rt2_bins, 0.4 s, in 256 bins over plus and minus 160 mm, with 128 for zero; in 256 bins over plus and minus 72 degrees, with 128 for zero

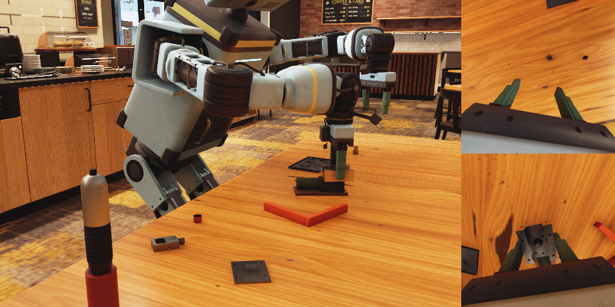R 508 -175 57, 0 0 -100, 47 -88 0, 58. L 503 275 153, 0 0 -100, -87 50 0, 70. Base. Camera 801 -1261 369, -47 85 -24, 88 48 -1

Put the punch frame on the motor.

0 128 128 128 128 128 128 93 128 128 128 128 128 128 93 128 128 128
